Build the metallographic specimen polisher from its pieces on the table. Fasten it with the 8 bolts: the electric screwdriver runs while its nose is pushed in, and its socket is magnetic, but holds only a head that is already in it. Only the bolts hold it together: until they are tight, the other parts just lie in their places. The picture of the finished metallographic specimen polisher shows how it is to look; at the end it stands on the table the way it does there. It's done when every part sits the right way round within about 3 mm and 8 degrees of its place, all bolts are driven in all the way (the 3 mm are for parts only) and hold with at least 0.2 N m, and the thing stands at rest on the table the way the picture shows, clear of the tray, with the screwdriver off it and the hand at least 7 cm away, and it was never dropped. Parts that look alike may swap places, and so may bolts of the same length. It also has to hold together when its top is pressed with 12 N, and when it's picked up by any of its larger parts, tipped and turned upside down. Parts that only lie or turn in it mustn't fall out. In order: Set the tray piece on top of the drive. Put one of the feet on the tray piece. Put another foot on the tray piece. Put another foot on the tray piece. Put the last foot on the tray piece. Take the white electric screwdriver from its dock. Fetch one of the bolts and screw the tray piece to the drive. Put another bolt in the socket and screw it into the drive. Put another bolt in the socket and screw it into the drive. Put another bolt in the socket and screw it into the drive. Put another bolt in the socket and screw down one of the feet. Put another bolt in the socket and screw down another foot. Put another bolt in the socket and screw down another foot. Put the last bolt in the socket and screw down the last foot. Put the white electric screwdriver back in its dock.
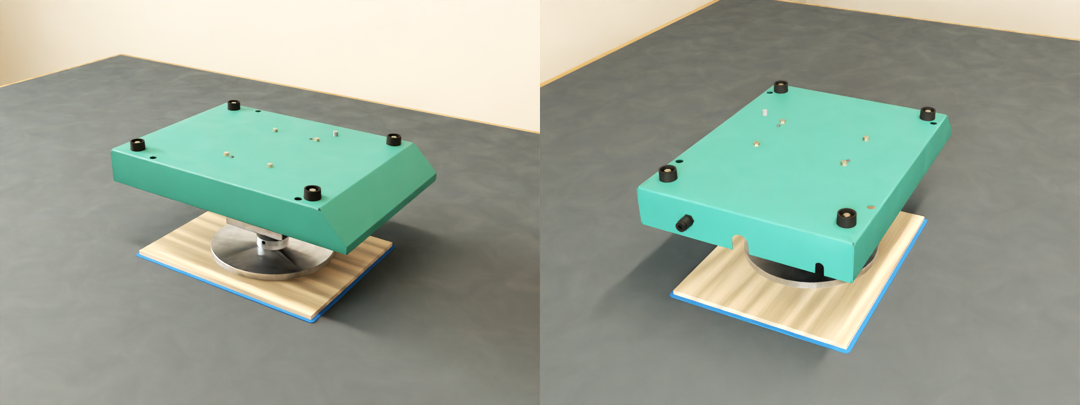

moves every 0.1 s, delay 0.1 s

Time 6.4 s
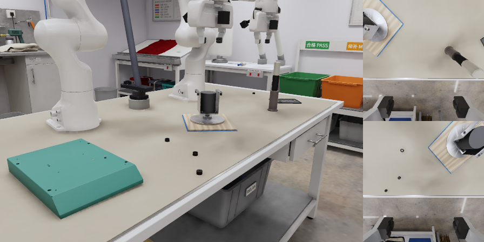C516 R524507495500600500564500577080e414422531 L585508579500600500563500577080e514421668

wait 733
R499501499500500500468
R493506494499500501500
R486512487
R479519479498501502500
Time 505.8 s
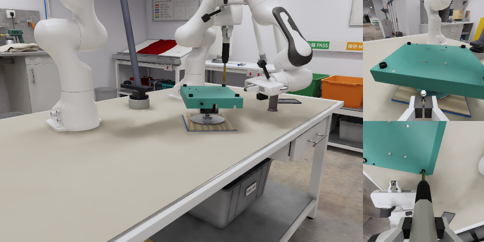C516 R547502576505600501471500596028e440430519 L565553550405514472471500596002e563453619

hold
hold
hold
hold
hold
hold
hold
hold
hold
hold
hold
hold
R499499500
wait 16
R500499499
hold
hold
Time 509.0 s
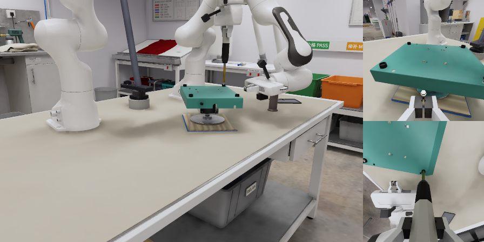C516 R547502576505600501471500596028e440430519 L565553550405514472471500596002e563453619

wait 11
R500501500
hold
R500502500
hold
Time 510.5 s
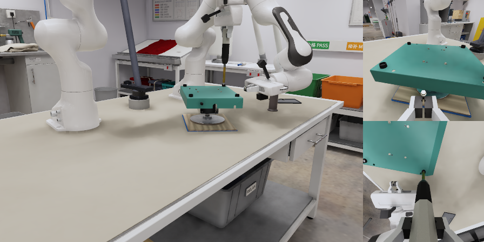C516 R547503576505600501471500596028e440430519 L565553550405514472471500596002e563453619

R500501500
R500501500
hold
hold
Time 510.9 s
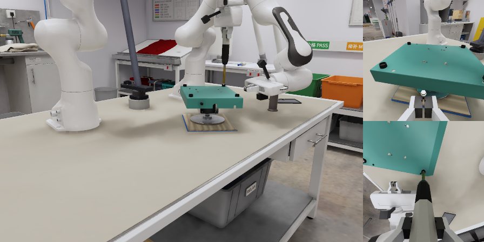C516 R547504576505600501471500596028e440430519 L565553550405514472471500596002e563453619

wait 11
R500500500
hold
R500501500
hold
hold
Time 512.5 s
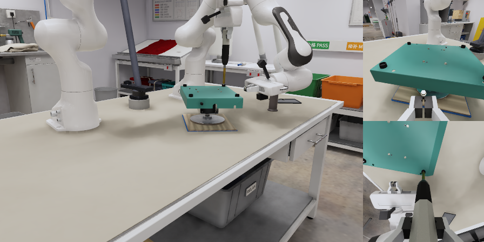C516 R547504576505600501471500596028e440430519 L565553550405514472471500596002e563453619

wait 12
R500500500
hold
R500501500
R500501500
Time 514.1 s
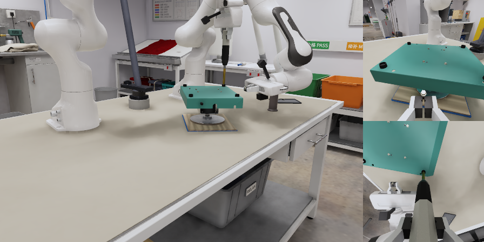C516 R547504576505600501471500596028e440430519 L565553550405514472471500596002e563453619

hold
hold
R500501500
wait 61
R499502500
R499503500
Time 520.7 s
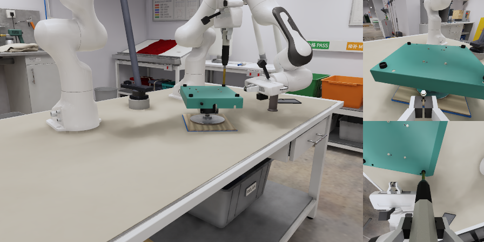C516 R547505576505600501471500596028e440430519 L565553550405514472471500596002e563453619

R499503500
R499504499
R499504499
R499504499
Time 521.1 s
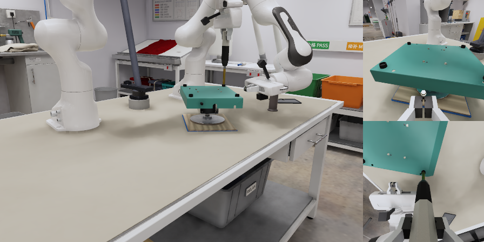C516 R547505576505600501471500596028e440430519 L565552550405514472471500596002e563453619

R499504499
hold
R499504500
hold
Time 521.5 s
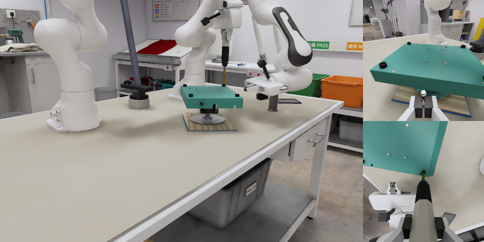C516 R547505576505600502472500596028e440430519 L565552550405514472471500596002e563453619

R499504501
hold
hold
R499503499
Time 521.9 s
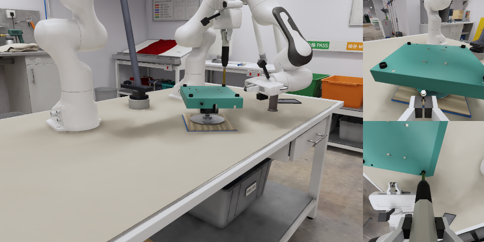C516 R547506576506600501472501596028e440430519 L565552550405514472471500596002e563453619

R499503498e502501496
hold
R499504499
R499504500
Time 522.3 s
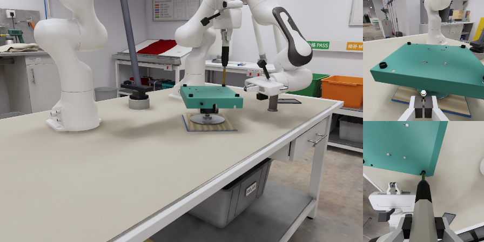C516 R547506576506600502471500596028e440430518 L565552550405514472471500596002e563453619

hold
hold
hold
hold
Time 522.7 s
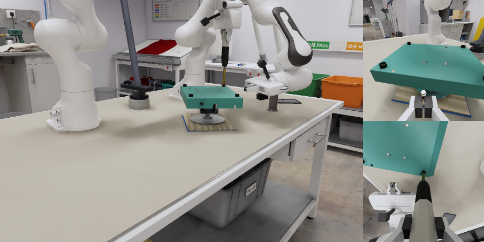C516 R546506576506600501471500596028e440430518 L565552550405514472471500596002e563453619

hold
hold
R499504500
hold
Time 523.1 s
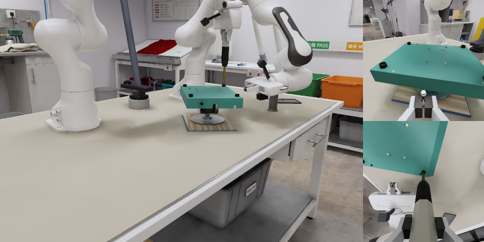C516 R546506576506600501472500596028e440430518 L565552550405514472471500596002e563453619

hold
R500503499
hold
hold
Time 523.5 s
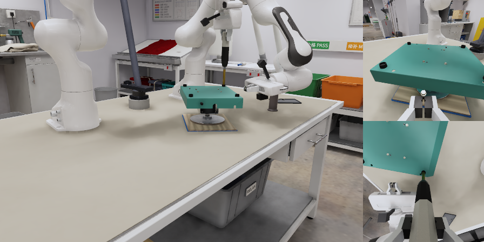C516 R547506576505600501472500596028e440430518 L565553550405514472471500596002e563453619

R499504500
hold
hold
hold
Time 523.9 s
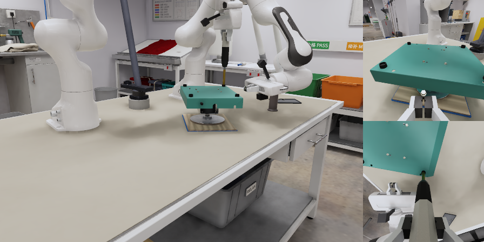C516 R547506576505600501472500596028e441431518 L565552550405514472471500596002e563453619

hold
R499504499
hold
hold
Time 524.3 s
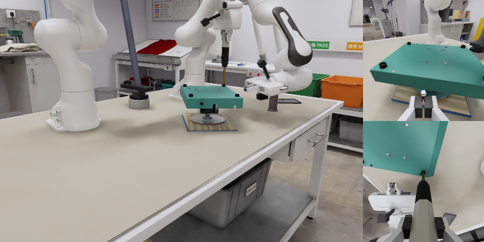C516 R547506576506600501472500596028e441431518 L565552550405514472471500596002e563453619

hold
hold
hold
hold
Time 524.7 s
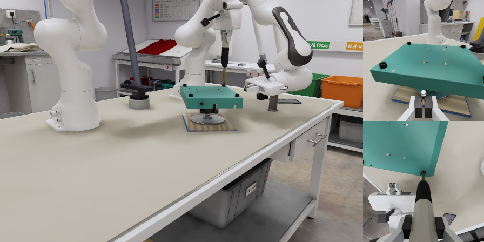C516 R547506576506600502472500596028e441431518 L565552550405514472471500596002e563453619

R499504500
hold
hold
hold
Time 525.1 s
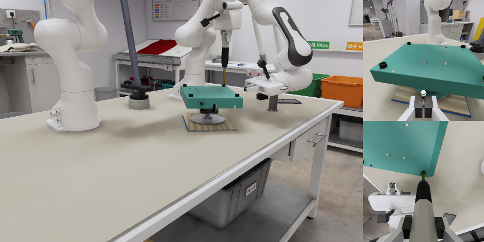C516 R546507576506600501472500596028e441431518 L565552550405514472471500596002e563453619

hold
hold
hold
hold
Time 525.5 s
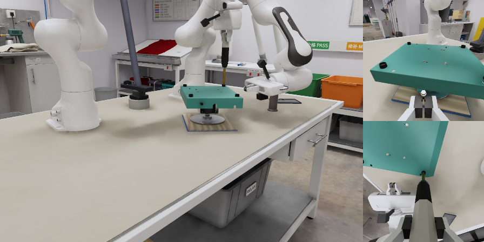C516 R546507576506600501471500596028e441431518 L565552550405514472471500596002e563453619

R499504499
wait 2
R500504500
R500505500
hold
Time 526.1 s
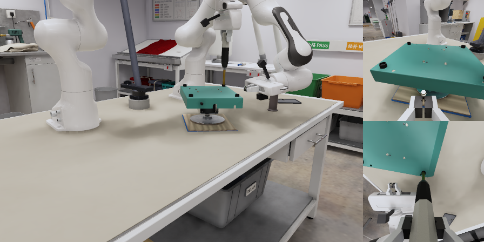C516 R546507576506600501471500596028e441431518 L565552550405514472471500596002e563453619

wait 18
R499503500
R500499500
R500496500
R500494500
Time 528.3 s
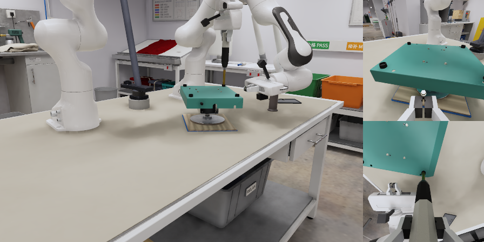C516 R547506576505600501472500596028e441431518 L565552550405514472471500596002e563453619

R500493500
R500492500
R500494500
hold
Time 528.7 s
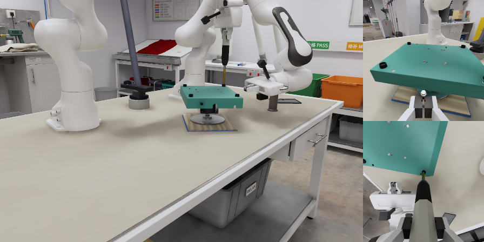C516 R547504576505600501471500596028e440430519 L565553550405513472471500596002e563453619

hold
hold
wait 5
R500497500
R500491500
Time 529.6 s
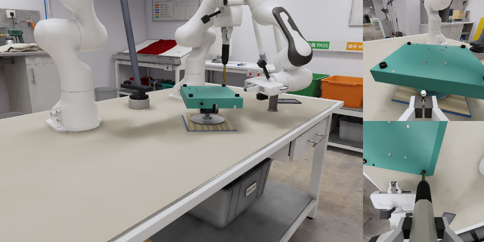C516 R547504576505600501471500596028e440430519 L565553550405514472471500596002e563453619

R501484499
R503477496
R509478488
R519486475
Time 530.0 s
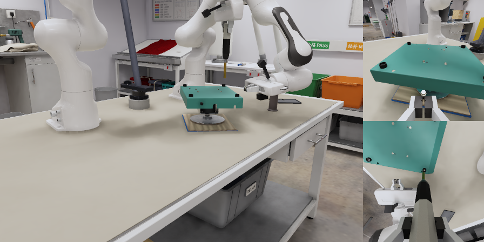C516 R548496575505600501471500596028e439430520 L565552550405513472471500596002e563453619

R526496464
R529500459e518513481
R528500461
R525500465
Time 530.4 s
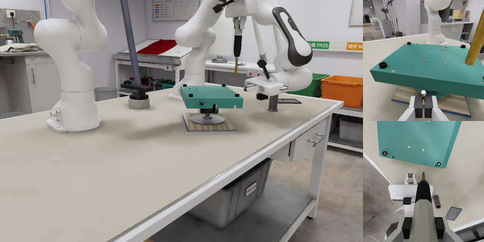C516 R558494560505600501471500596028e444433515 L565553550405514472471500596002e563453619

R518501474500500499500
R510504486
R504506494
R501505498
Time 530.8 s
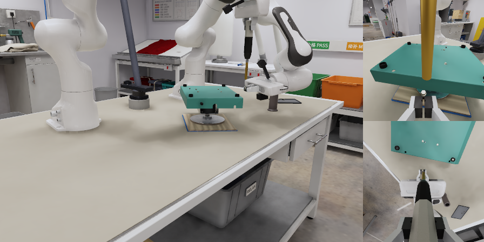C516 R565496551505600502471500596028e449437510 L565553550405514472471500596002e563453619

hold
R500500499
hold
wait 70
L500497500
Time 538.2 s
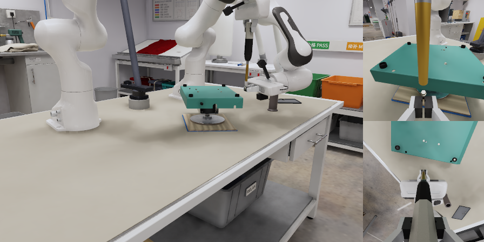C516 R565497550505600501471500596028e449437510 L565553550405514472471500596002e563453619

L500494500
L501491500
L501492500
L500492501
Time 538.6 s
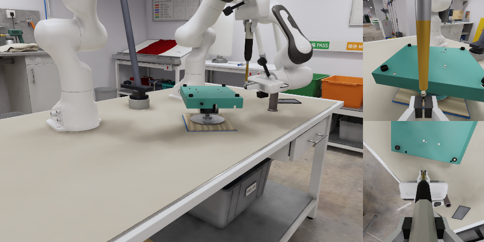C516 R565497550505600501471500596028e449437510 L565550550405514472471500596002e562452620

L499494501
L500496500
L500497500
L500496500
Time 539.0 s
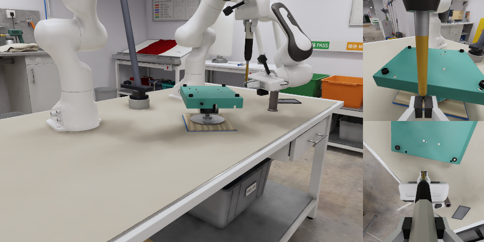C516 R565497550505600501471500596028e449437510 L565548550405514472471500596003e561450621

L500495500
R501501500 L501495500
L500494499
L500495499
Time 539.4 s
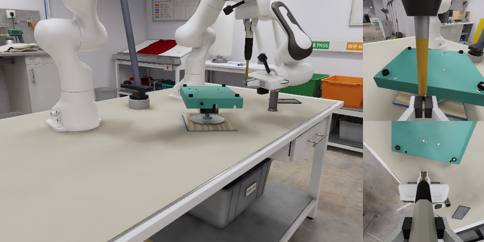C516 R565496550505600501471500596028e449437510 L565547550405514472471500596003e561450621

hold
hold
L500497500
R500503500
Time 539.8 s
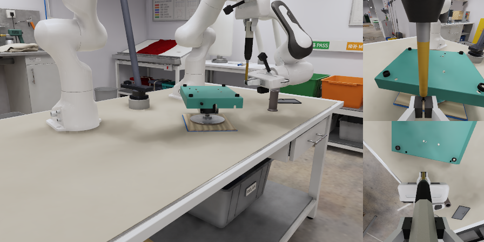C516 R565496550505600501471500596028e449437510 L565546550405514472471500596002e561449621

L499497501
hold
L498498499
L499499499500500501497
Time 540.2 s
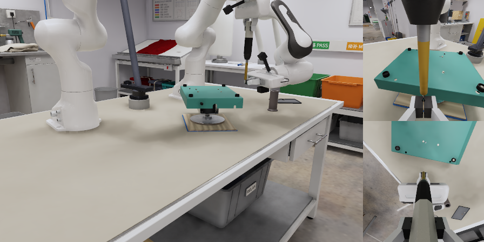C516 R565496550505600501471500596028e449437510 L565545550405514472472500596001e561449622

L499499499500500502500
R500499500500500500500 L500500500500500500500
hold
hold
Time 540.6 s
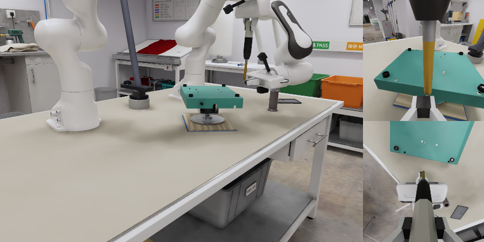C516 R565496550504600503471499596028e449437510 L565545550405514472472500596000e561449621

hold
hold
hold
hold
hold
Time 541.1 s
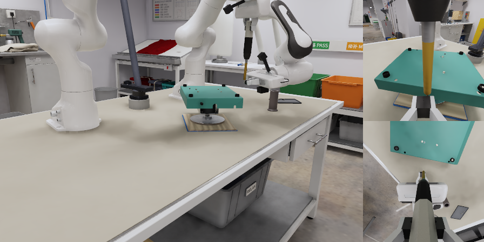C516 R565496550504600503471499596028e449437510 L565546550405514472472500596000e561449621

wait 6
L500499500500500500514
L500499500500500500513
hold
hold
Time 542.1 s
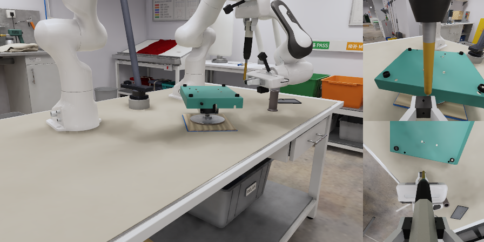C516 R565496551504600503471498596028e449438510 L565545550405514472471500596007e561449622

hold
L503501502
L508504504
L517504507
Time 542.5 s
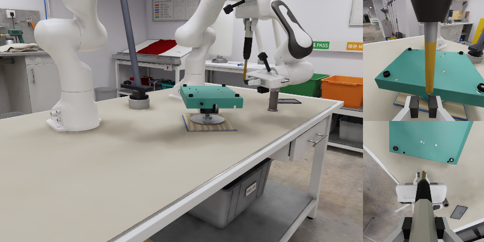C516 R565496550503600504471497596028e450438510 L565546550405514472472500596013e561449621

L525501509500500500497
R498499495 L529498513503499499500
R494499487 L528497519507499497500
R490499475 L524497524511498495500
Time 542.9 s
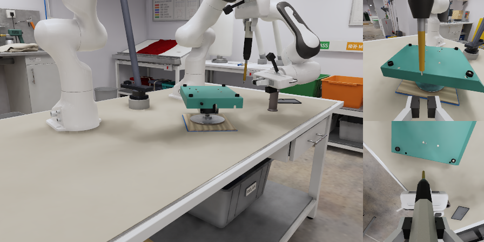C516 R564496549504600502471499596028e449437510 L576546555405516472471498596010e564451622

R486498466499500499500 L521499529514497493500
R483500459 L518501530516497492500
R481501458 L519502530517497492503
R482502459 L518503529516496492500
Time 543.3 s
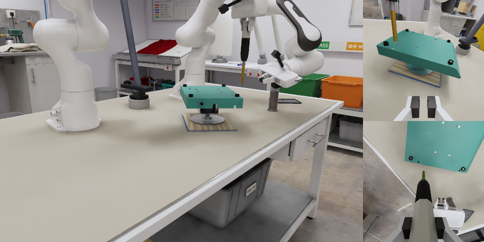C516 R559497534505600501471500596028e440432509 L585546567409531472466481592010e563447627

R484501464499501500500e480491504 L518503531516496492500
R489503476 L518503531516495491500
R494506488 L518504531516494491497
R498506498 L518505532515494491500
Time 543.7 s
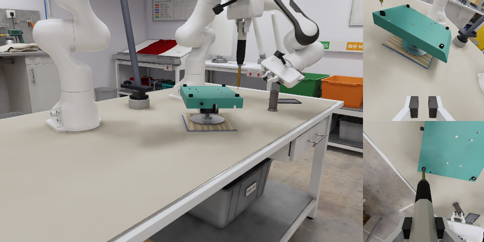C516 R553498521505600501472501596028e432428511 L592547580415547475456465582013e560441632

R499504499 L519507532515494491500
L519507532514493491500
R500500500 L518507531514492491500
L519506531514492491500
